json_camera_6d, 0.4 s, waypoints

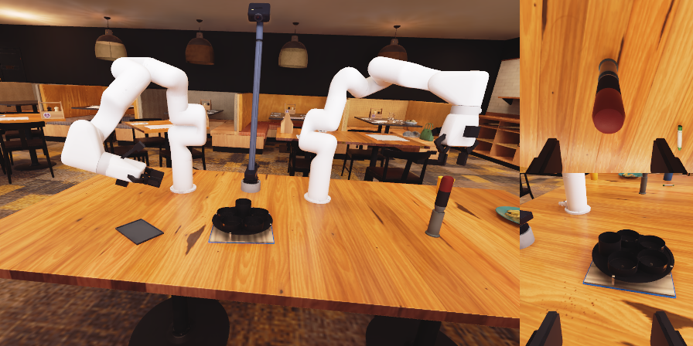R -362 19 915, 90 30 32, 23 30 -92, 68. L 659 -47 894, -5 96 27, 99 2 13, 68. Camera 488, 4 -95 -30
{"right": {"position": [-0.362, 0.019, 0.915], "rotation": [0.373, -0.905, -0.205, 0.228, 0.304, -0.925], "gripper": 0.068}, "left": {"position": [0.659, -0.047, 0.894], "rotation": [-0.120, -0.276, 0.954, 0.991, 0.018, 0.130], "gripper": 0.068}}

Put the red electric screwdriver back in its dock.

{"done": true}
